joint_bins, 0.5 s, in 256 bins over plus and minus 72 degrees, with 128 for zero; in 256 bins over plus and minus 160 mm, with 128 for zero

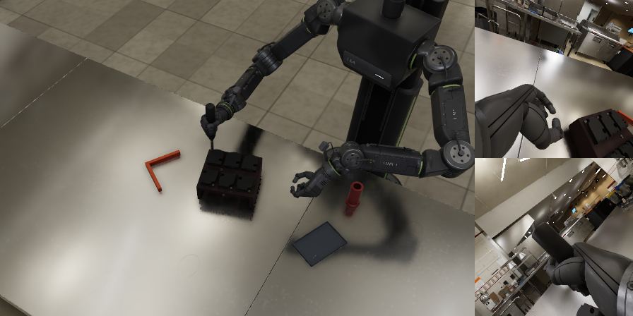R joints 27 33 -27 90 -12 -6 137, 668 -185 234, 57 82 6, 81 -57 14, 0, tips 29 54 86, 16 30 59, 5 29 59, -8 25 55, -18 25 53. L joints 59 46 -69 103 42 -47 118, 606 93 164, 23 -80 -55, -85 -45 29, 2, tips 14 -28 91, 15 -50 92, 6 -36 62, -8 -34 56, -18 -33 50. Torso joints 688. Base. Camera 1339 598 1326, -45 -46 -76, -71 71 0

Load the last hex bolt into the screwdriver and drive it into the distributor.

135 129 121 135 134 113 134 0 129 126 129 128 128 128 128 128 128 128 128 128 128 128 128 133 123 123 120 123 98 133 3 128 127 128 128 129 128 128 128 128 128 128 128 128 128 128 129 128 128 128
